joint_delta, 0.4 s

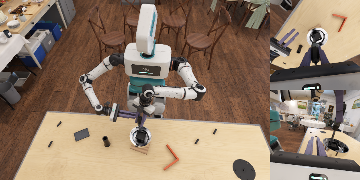R joints 29 55 -47 106 141 -51 91, 392 -55 973, -1 99 -12, 100 1 0, 14. L joints 100 19 -80 95 87 -90 47, 494 0 1071, 27 -15 -95, 50 87 0, 30. Torso joints 369. Base. Camera 1000 79 2026, -62 -12 -77, -15 99 -3

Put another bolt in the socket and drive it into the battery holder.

L507495505491508491496470 B500500500
